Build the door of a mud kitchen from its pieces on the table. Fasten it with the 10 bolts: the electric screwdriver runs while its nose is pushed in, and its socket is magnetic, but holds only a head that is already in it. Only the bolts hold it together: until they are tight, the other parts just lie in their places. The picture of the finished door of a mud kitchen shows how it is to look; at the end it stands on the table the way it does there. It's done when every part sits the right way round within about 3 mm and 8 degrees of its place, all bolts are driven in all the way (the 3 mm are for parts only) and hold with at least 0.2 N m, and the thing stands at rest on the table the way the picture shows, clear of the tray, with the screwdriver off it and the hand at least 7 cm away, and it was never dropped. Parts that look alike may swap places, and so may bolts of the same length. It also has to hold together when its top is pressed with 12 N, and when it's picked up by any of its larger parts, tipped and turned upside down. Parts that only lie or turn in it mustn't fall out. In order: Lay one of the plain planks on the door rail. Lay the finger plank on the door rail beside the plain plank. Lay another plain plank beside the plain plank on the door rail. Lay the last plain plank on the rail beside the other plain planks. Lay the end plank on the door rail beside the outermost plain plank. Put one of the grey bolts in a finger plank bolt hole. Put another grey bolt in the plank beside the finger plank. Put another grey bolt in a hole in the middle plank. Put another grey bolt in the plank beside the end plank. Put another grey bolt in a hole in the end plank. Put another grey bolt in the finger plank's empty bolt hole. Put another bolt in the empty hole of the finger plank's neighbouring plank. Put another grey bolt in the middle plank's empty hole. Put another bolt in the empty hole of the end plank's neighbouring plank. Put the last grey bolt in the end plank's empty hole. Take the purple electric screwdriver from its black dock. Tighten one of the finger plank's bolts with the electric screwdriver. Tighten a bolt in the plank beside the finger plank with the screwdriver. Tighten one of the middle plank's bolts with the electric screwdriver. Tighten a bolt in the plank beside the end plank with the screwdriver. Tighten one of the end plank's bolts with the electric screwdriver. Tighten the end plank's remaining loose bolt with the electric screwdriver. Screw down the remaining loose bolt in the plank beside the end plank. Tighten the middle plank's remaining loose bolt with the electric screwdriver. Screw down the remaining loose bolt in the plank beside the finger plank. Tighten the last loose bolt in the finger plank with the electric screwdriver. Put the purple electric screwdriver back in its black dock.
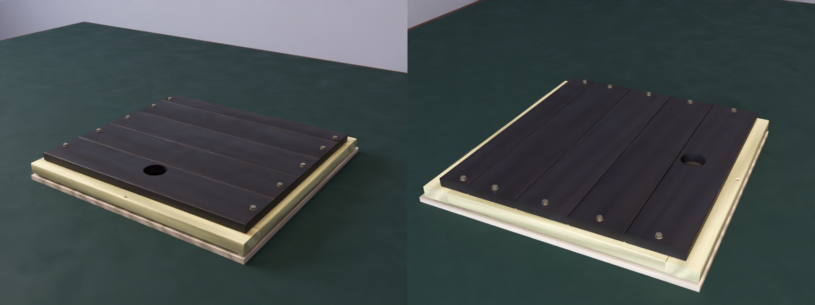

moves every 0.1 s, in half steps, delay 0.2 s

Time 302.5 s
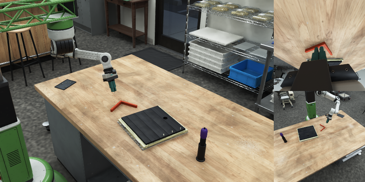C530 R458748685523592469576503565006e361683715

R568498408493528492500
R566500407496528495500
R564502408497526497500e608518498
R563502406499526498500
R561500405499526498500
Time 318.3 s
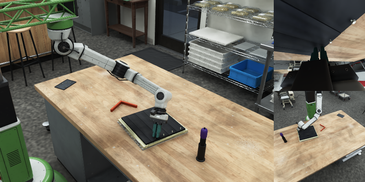C530 R522759575484588455594500466011e470690654

hold
hold
hold
hold
hold
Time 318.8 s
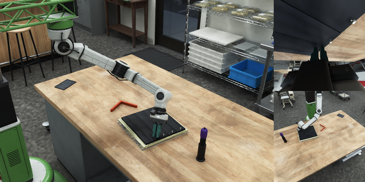C530 R522759575484588455594500466011e470690654

hold
hold
hold
hold
hold
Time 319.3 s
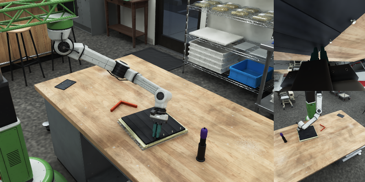C530 R522759575484588455594500466011e470690654

hold
hold
hold
hold
hold
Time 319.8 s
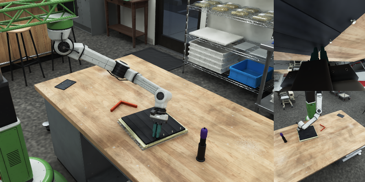C530 R522759575484588455594500466011e470690654

R499494503
R494472507502500499500
R487458522506500498500
R471464554511500496500
R453478581517500494500e480482589
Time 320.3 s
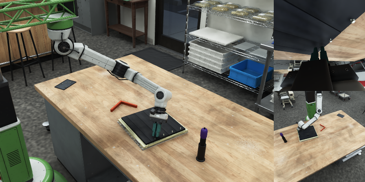C530 R521755576484588456594500466011e470689658

R446488595521500492500
R445494599523500494500
R444498602526500495500e467480583
R443496604525500493500
R442494603523498494500e463472578
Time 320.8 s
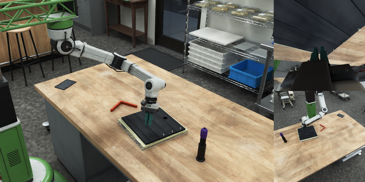C530 R509751598490595471594499467011e463684681

R441494601524496495500
R436496598524494495500e459468567
R432496598525492497500
R434496597526490497500
R436498596526488497500e454470553
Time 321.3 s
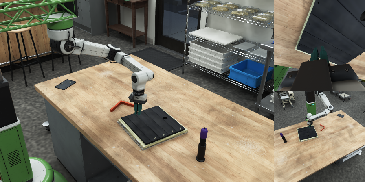C530 R493750625497600492595500470011e451677701

R434498599526486497500
R433498600525482497500e448470549
R429500595525480497500
R425500592525478499500e444476540
R424498588523474500500
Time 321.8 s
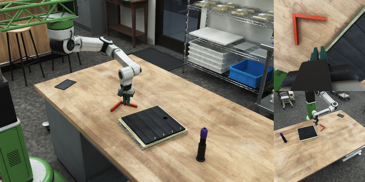C530 R478749648501599513598502481011e440671712

R423498586521472499500e439480536
R422500582519468499500
R420498579517466500500e428486529
R420496572513464501500
R421498568511462502500e417484522
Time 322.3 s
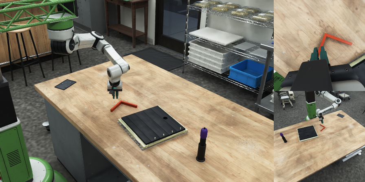C530 R457749671497595531600501506011e423666722

R424500560509462501500
R427500555504462500500e395504511
R430500552503462501500e384514505
R433498548503460501500
R435498543500460500500
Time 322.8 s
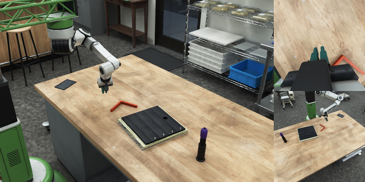C530 R437749689484592536592500539011e398664728

R434500541500462500500
R434502540500462500500e398508478
R434502540501462502500
R434502540500460500500
R434504541500460500500
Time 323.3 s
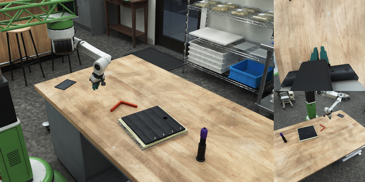C530 R419749700472592529572500569011e371664725

R432504540500462500500
R429504539500462500500e415508455
R428504537500462500500e417518448
R430506537500460500500
R432506536501460502500
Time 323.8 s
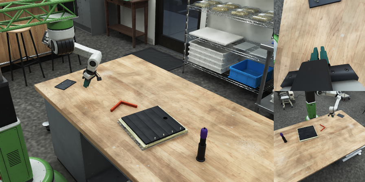C530 R399750712463592515539500592011e343665713

R432508534501462502500
R430508535502462499500e456492463
R430508535502462499500
R428510537500462500500
R428510535500462500500
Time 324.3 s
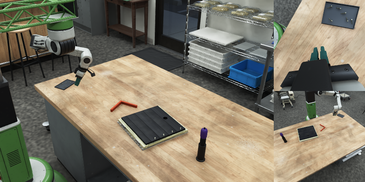C530 R381752722460592502504500600011e330664703

R426510536500460500500e472500470
R429510533500462500500
R433508531500464500500
R439508525500466500500
R451506523501472502500
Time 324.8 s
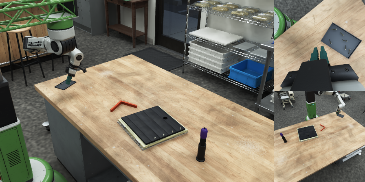C530 R362755731462592487469501595011e323665695

R462504518501478502500
R474502512502486499500
R486500507502492499500
R495500504
hold
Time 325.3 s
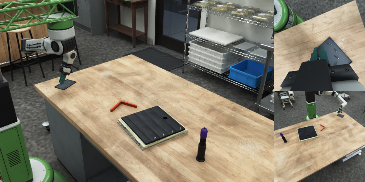C530 R351757736465592480450500587011e321667692

hold
hold
hold
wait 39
R500502500497500503500e509494512
R503504503493500509500
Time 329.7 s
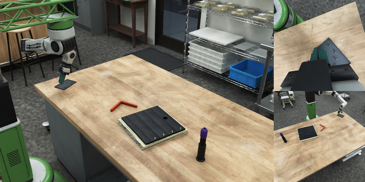C530 R351757736465592480450500586011e321667692

R508508505489498517500
R512514504486498525500
R513514506483498530500
R514516510481500530500
R514514510481500530500
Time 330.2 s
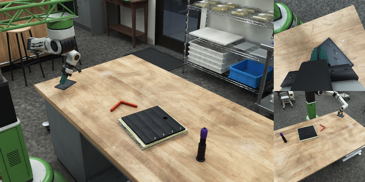C530 R352759737453584471449501586011e329668700

R514510508483500530500
R511508507486500526500
R508508505489500521500
R508508504491500516500
R505510502495500510500
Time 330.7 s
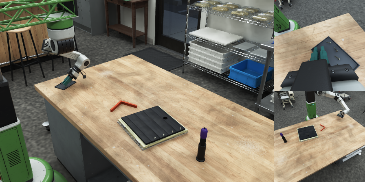C530 R356762739434564460448500585011e349675713

R503514501498500505500
R503514501
R501510502
hold
hold
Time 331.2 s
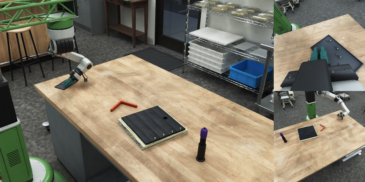C530 R357765740430557457448500585011e357679715

R502502499500500500489
hold
hold
hold
hold
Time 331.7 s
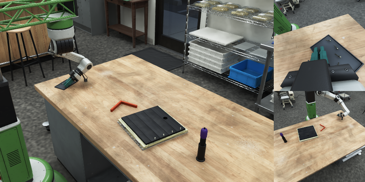C530 R357766740430557457448500585006e358680715

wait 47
R500500500
R500482500e489482504
R502458499501502497500
R518446496501508491500
R541452489499518485500
R559468487499526481500
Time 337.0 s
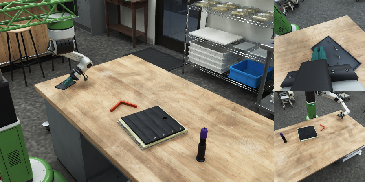C530 R357762740430558458448500586006e355676716

R567484484501530478500
R568492483500530477500e497484503
R570494482500530477500
R570494482500530477500
R570496481500530477500
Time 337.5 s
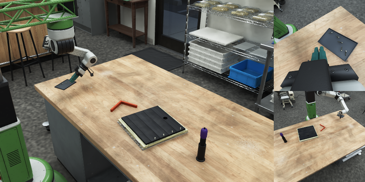C530 R373754736434571476473507596006e350669716

R570494481500530477500e502492506
R571496480500530477500
R572494482500530477500
R570492482502530476500
R572494482500530477500
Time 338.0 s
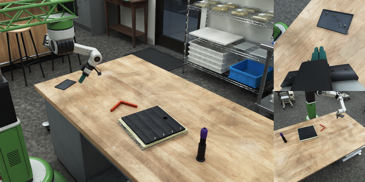C530 R392753731446584493503510599006e352668717

R571494480498532477500e513498506
R571494478496532478500
R570492476495530476500
R569494472494530477500e512504504
R568494470492532479500
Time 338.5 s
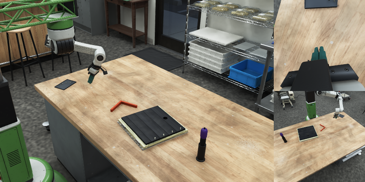C530 R409751726463593504530508595006e354668718

R567496469489532481500
R567496467487530481500
R562498466485530482500e519510506
R561498464485532482500
R559498463483532483500
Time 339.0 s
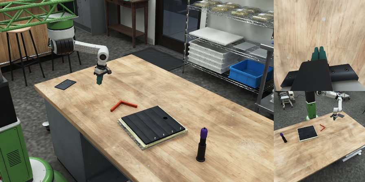C530 R429750718484599503559507580006e360671720

R558498461482530485500
R556500460481530488500
R554500461481530488500e534516505
R553498459480530486500
R551498460480530486500
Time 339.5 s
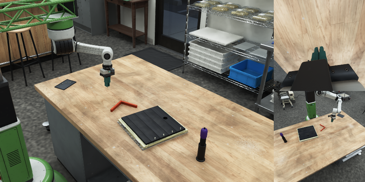C530 R445750707496599489581510558006e367675721

R552500457481530488500
R552498457481532488500
R555498454481532488500e549518501
R556498449481532488500
R557498440481532490500
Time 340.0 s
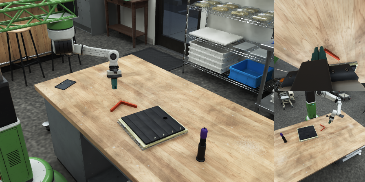C530 R457749698501596473594509534006e375680721

R558498432484532491500
R561498424486532492500e578518492
R564500414487532494500
R563500411490530495500
R561500407494528496500e595512480
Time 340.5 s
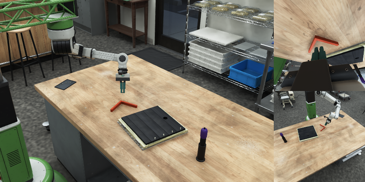C530 R473749681499591458600503504006e393686720

R558500408497526497500
R552502406499522498500
R547502403499520498500e590504467
R544500400499518498500
R544498400500514500500
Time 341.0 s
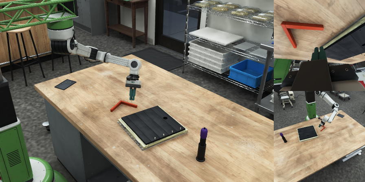C530 R490749654489589455597501477006e423689712

R542500399500512500500e582502450
R538500401500510500500
R534498398499508498500
R531500395499506498500e569500438
R531500395499504498500
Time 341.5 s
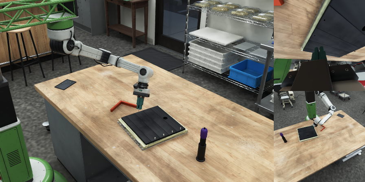C530 R500749630483588456594501466006e441689701

R528500398
R524500397500502500500
R524500397e555494429
R525500395
R526500397
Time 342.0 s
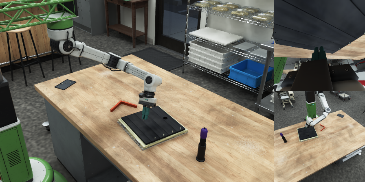C530 R508749600481588457592501462006e461689679

R523504400
R519514418
R514524441e518500444
R509526467
R503522486
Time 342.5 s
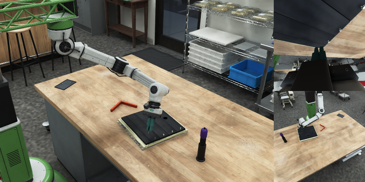C530 R514752575481588457592501461006e470689659

R499514498
hold
R500500500
hold
hold
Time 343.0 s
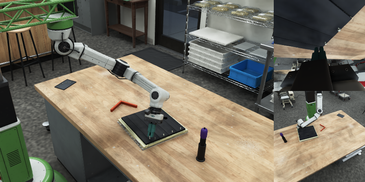C530 R515756572482588457592501462006e470690657

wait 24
R499500498
R498500494
R497502491
R495502491
R495504493
R498506494
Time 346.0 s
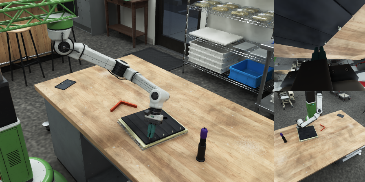C530 R514756570482588457592501462006e470690656

R499508496
R500506500
R500506500
R500504500
R500500500
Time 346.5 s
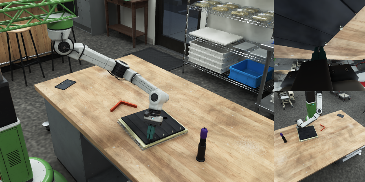C530 R514758570482588457592500462006e470691655

hold
hold
hold
hold
hold
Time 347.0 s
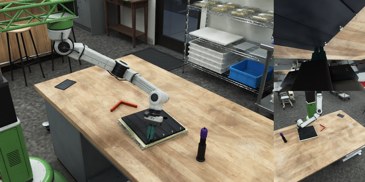C530 R514758570482588457592501462006e470691655

hold
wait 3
R498500501
R497502503
hold
R498502501
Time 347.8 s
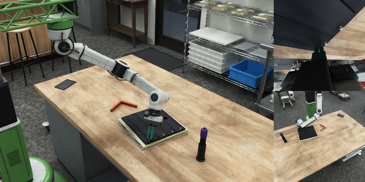C530 R514758570482588457592500462006e470691655

hold
R499500498
R501498497
R504498499
hold
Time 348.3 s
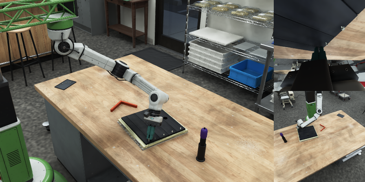C530 R513758570482588457592501462006e470691655

hold
R501500502
hold
R499500503
hold
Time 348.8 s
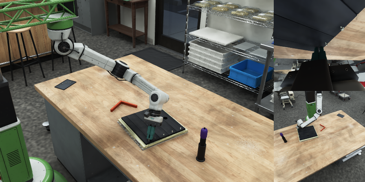C530 R514758570481588457592501462006e470691655

R498498501
hold
hold
R500500500
hold
